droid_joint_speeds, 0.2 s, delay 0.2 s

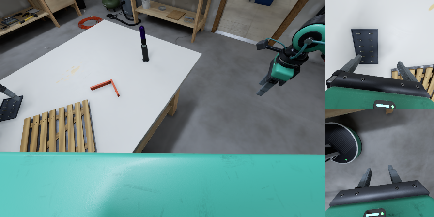R joints 122 75 -121 121 -83 86 -16, 461 -390 203, 0 -1 -100, 86 -50 0, 50. L joints 82 84 -93 67 -86 79 -11, 474 773 88, 0 0 -100, 11 -99 0, 110. Torso joints 578. Base. Camera 122 2 593, 52 0 -85, 1 -100 0

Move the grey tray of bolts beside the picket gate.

[0.00, 0.00, 0.00, 0.00, 0.00, 0.00, 0.00, 0.54, -0.08, -0.11, 0.01, -0.37, 0.10, -0.05, -0.05, 0.00, 0.000, 0.000, 0.000, 0.00]
